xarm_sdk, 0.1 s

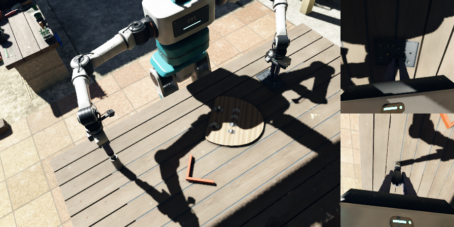R 384 -628 198, 0 0 -100, 100 -1 0, 31. L 395 376 15, -1 3 -100, -98 -22 0, 11. Base. Camera 1113 -584 1287, -54 21 -81, 51 85 -12
right.set_servo_cartesian([384.3, -627.7, 198.5, -179.7, -0.2, 89.4])
right.set_gripper_position(208)
left.set_servo_cartesian([395.4, 376.1, 15.5, 179.9, 1.8, -77.4])
left.set_gripper_position(73)
base.move(0.0, 0.0, 0.0)

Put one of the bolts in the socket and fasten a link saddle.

right.set_servo_cartesian([384.4, -629.1, 240.5, -179.7, -0.2, 89.4])
right.set_gripper_position(145)
left.set_servo_cartesian([395.3, 376.0, 14.6, 179.9, 1.7, -77.4])
left.set_gripper_position(1)
base.move(-0.1, 0.0, 0.0)
